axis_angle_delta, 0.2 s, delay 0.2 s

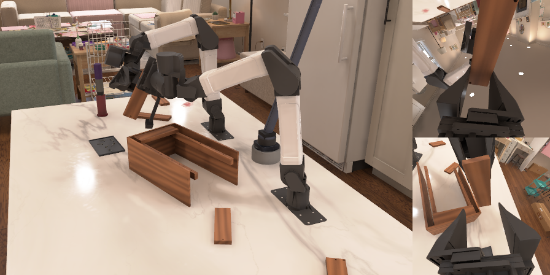R 398 -161 1017, 24 88 -41, 86 0 51, 70. L 391 -89 1041, 3 -100 -1, 88 2 48, 42. Camera 699 1231 1443, -33 -86 -40, -93 36 0

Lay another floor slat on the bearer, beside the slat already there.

right position: 0.0 0.0 0.0
left position: -0.8 -1.1 0.4; rotation: -0.39 -0.53 -0.75 1.6; gripper: 3.2
